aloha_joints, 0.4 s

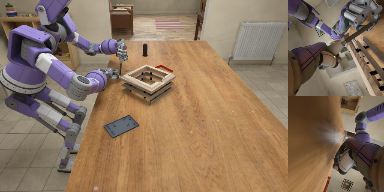R joints 99 36 -102 116 -9 -17 -5, 468 98 14, 80 46 -39, -52 86 -4, 0, tips 17 39 106, 19 52 108, 7 45 63, -10 43 56. L joints 59 43 -23 105 130 -54 -152, 530 72 168, 71 -70 -5, 69 71 -15, 0, tips 36 -65 102, 20 -37 69, 6 -36 68, -9 -32 64. Torso joints 306. Base. Camera 604 -1086 638, 2 83 -56, 100 -2 1
[1.021, 0.749, -0.398, 1.829, 2.278, -0.944, -2.645, 0.00, 0.036, -0.065, 0.102, 0.020, -0.037, 0.069, 0.006, -0.036, 0.068, -0.009, -0.032, 0.064, 1.734, 0.624, -1.788, 2.024, -0.155, -0.296, -0.082, 0.00, 0.017, 0.039, 0.106, 0.019, 0.052, 0.108, 0.007, 0.045, 0.063, -0.010, 0.043, 0.056, 0.306, 0.000, 0.000, 0.000]

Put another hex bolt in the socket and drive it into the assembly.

[1.035, 0.752, -0.400, 1.832, 2.275, -0.941, -2.624, 0.00, 0.034, -0.069, 0.100, 0.021, -0.044, 0.057, 0.005, -0.046, 0.057, -0.010, -0.043, 0.051, 1.731, 0.624, -1.787, 2.022, -0.156, -0.295, -0.082, 0.00, 0.018, 0.044, 0.104, 0.020, 0.047, 0.105, 0.007, 0.045, 0.063, -0.010, 0.043, 0.055, 0.306, 0.000, 0.000, 0.000]
